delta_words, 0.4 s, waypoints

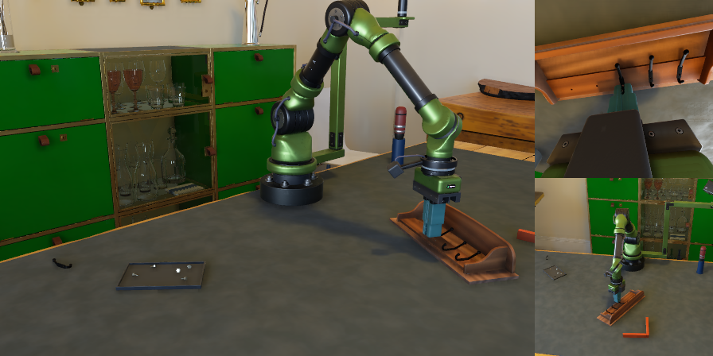R 336 403 970, 0 100 0, 25 0 -97, 4. Camera 443, 0 29 96, 100 0 0

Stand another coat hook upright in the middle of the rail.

R right 1 down 7 tipaway 0 close 4
